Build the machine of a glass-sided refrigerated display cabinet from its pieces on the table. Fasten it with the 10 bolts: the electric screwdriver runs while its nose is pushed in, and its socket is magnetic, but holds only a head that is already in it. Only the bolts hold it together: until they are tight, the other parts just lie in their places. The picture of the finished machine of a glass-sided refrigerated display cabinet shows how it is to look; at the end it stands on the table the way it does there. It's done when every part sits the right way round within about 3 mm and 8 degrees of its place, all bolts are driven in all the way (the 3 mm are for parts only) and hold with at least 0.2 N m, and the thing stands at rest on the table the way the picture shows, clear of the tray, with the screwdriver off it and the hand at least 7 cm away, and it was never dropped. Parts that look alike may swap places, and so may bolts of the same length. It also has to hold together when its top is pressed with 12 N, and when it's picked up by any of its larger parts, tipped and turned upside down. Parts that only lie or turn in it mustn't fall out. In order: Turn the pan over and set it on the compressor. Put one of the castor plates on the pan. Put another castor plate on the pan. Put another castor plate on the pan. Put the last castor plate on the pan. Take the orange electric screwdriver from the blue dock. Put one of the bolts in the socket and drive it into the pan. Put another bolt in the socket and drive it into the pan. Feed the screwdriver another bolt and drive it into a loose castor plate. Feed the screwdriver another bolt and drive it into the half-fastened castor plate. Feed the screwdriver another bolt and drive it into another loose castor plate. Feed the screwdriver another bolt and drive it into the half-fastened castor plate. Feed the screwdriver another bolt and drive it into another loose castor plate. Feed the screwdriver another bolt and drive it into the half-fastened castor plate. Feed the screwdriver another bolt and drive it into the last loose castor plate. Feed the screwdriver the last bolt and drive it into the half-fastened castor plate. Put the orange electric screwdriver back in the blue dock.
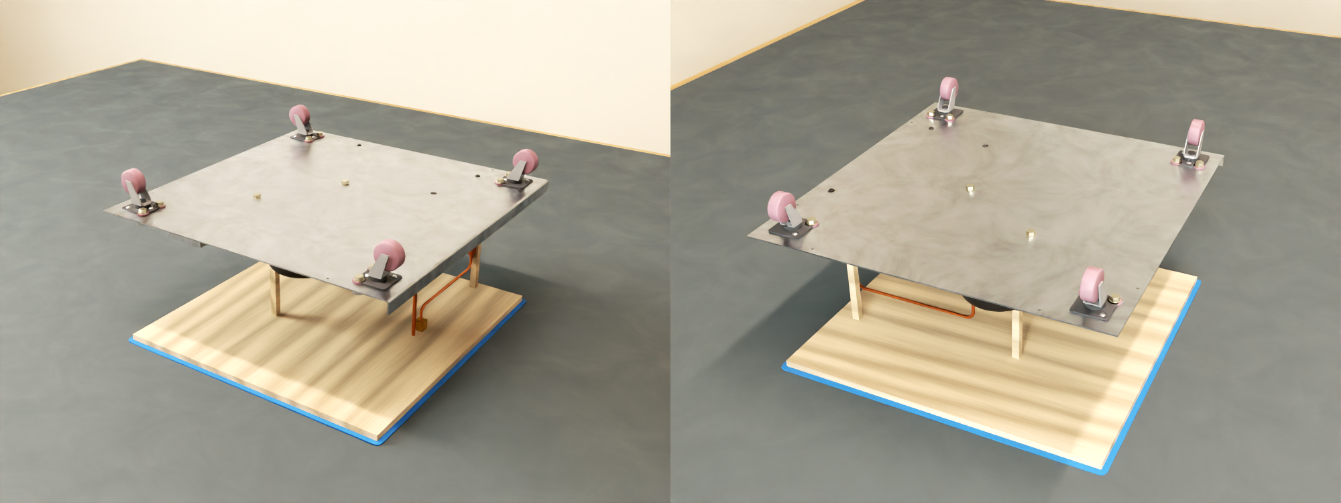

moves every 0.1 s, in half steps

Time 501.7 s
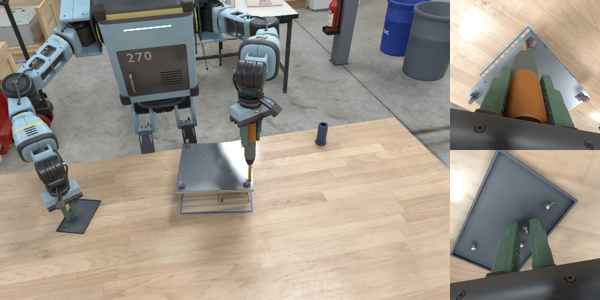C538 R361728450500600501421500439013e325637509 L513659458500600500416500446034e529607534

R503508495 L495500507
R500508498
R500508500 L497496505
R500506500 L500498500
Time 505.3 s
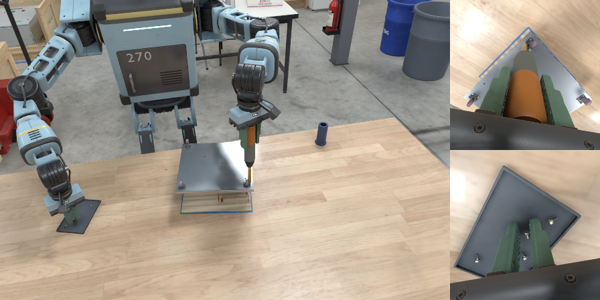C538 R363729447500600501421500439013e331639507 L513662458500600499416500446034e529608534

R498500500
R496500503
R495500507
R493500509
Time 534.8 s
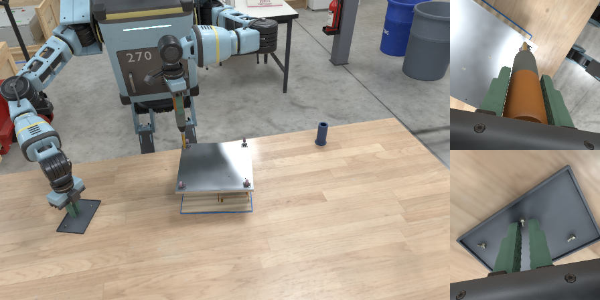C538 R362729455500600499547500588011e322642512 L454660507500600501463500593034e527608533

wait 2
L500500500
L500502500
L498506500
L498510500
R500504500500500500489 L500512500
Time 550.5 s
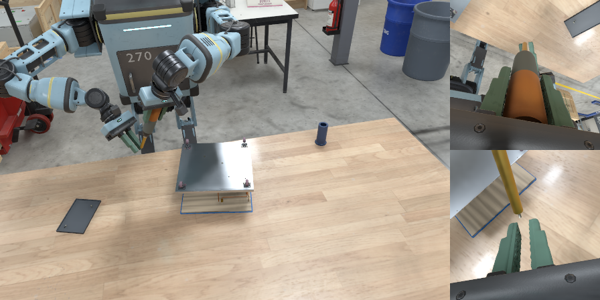C538 R418687487558571460445498417012e312627514 L439646474460588527420481443034e504605524

R448526470492476526500e490456500 L522488525494500491500
R438536458489468534504 L533490539489500486500
R430542447490460540500 L540492556487500480500
R427544439491456542497e522436484 L539492566484500476500
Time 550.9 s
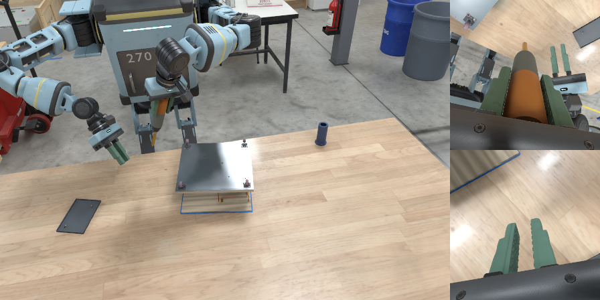C538 R405694478548581467467482407016e311617513 L446645482470593520418485444034e515600528

R429542439492454540500 L540498570486500476500
R432538442494454537500 L539500566486502478500
R432538444496454535500 L537506561486502478500
R432534446497456533500e516504489 L534506557487500480500
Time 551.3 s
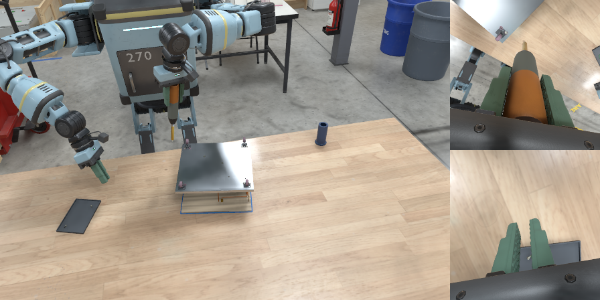C538 R390703465533591477506473404013e317607509 L454645497487599508416493446034e526594535

R431536449499454531500e503536495 L529512550489500482500e524476522
R426540447503452530500e505548495 L523520541491500485500
R421542442503448532500 L517524528494500489500
R421544438505444532500 L511532516
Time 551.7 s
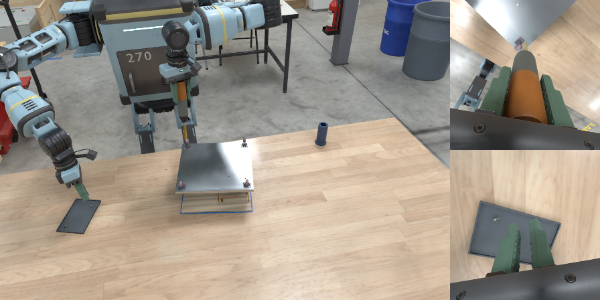C538 R374711454518598487544481413013e320616507 L459650506498600500416499446034e530591538

R425544440507446529500 L504534510500500498500
R430542447508452525500 L499530506
R444540459507460519500 L498520502
R462538476506472513500 L500514502
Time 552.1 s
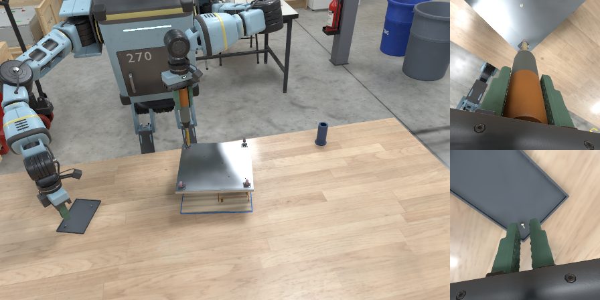C538 R359720442503600498574496433013e330626504 L460656507499600500416499446034e530594538

R480532487503484508500 L500508500
R491522493501494504500 L500502500
R498512498
R500504500
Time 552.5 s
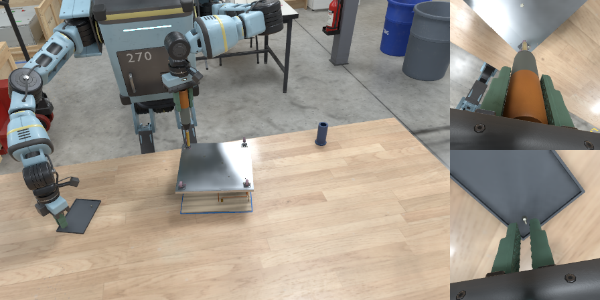C538 R357726441499600500579500439013e335631503 L460658507499600500416499446034e530594538

hold
hold
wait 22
R502502502 L502500502
R505506505 L502504502
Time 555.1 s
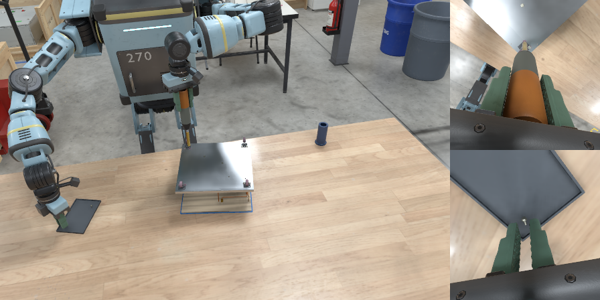C538 R357726441499600499579500439013e335631503 L460658507499600500416499446034e531594538

R506510509 L502506502
R507510507 L502502500
R505510505 L502500498
R505510503 L503500495
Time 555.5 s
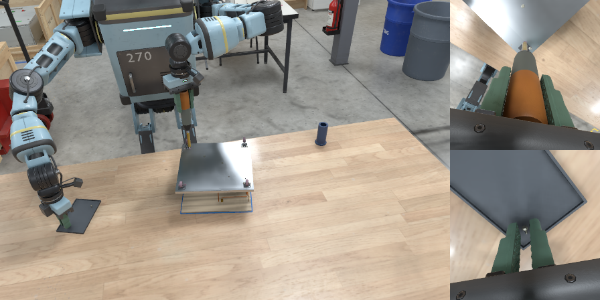C538 R358728442499600499579500439013e335632503 L460659507499600500416499446034e531595538

R500510502 L503500495
R500508500 L503500495
R500506500 L500502500500500498500
L499502504
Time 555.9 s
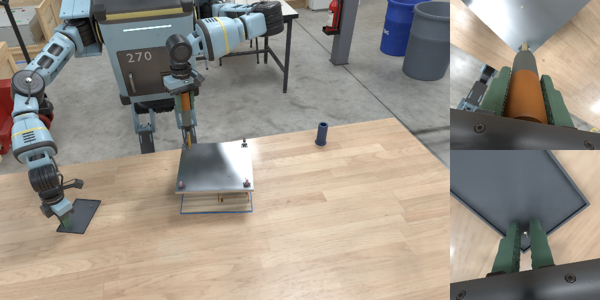C538 R358729442499600499579500439013e336633503 L461660507499600500416499446034e531596538

hold
L500498500500500498500
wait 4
L500498500
L500500500
L500504500
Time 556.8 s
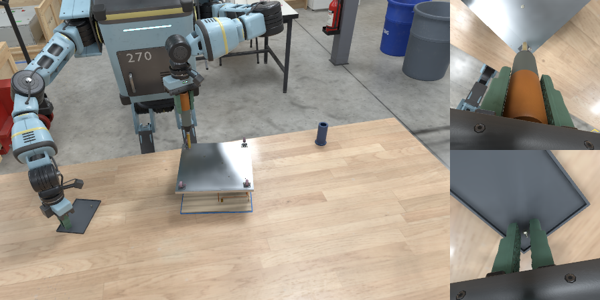C538 R358729442499600499579500439013e336633503 L460660507499600500416499446034e531596537

R500502500500498500487 L500508500
L500512500
R500502500500500500500 L500512500
L500512500
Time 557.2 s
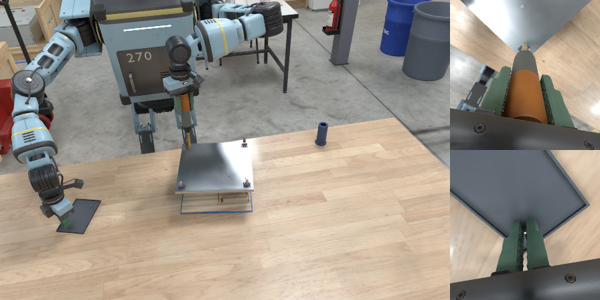C538 R358729442499600499579500439006e336633503 L460661507500600500416500446034e531596537

L500512500
hold
L502514500
L502512502
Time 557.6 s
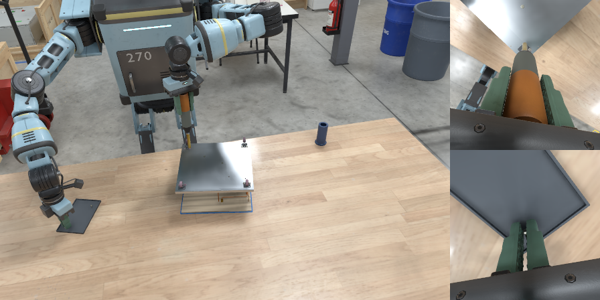C538 R358729442499600499579500439006e336633503 L460661507500600500416500446034e530596537

R500502502
R501500504
R503500506
R505500505
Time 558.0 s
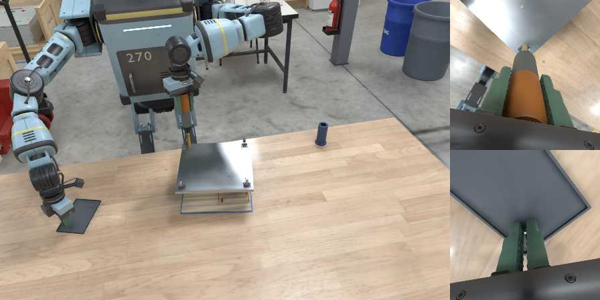C538 R359729444499600499579500439006e335632503 L460661507500600500416500446034e531596537

R505500505
R505500507 L500510500
R505500507
R505500505 L500510500
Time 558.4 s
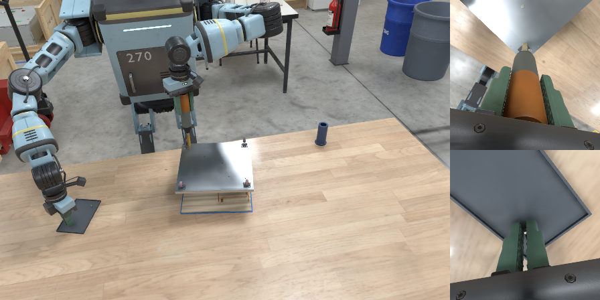C538 R360729445499600499579500439006e334631504 L460661507500600500416500446034e530596537

R505500503500500500514
R502500500500500500507
L502510500
hold
